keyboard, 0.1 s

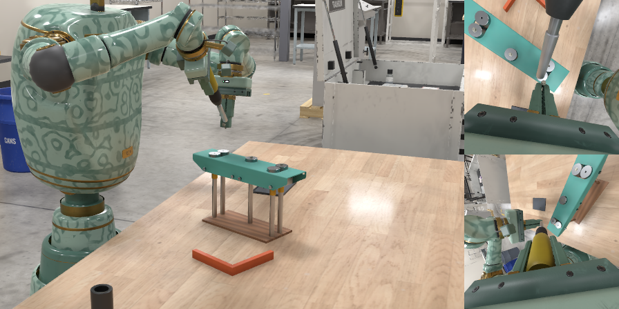R -52 257 1590, 24 71 67, 1 69 -73, 34. L -12 383 1727, -7 98 -20, -94 0 34, 3. Base. Camera 635, 0 26 97, 100 -1 0

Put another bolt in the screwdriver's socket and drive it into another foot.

R> x10 L> x3
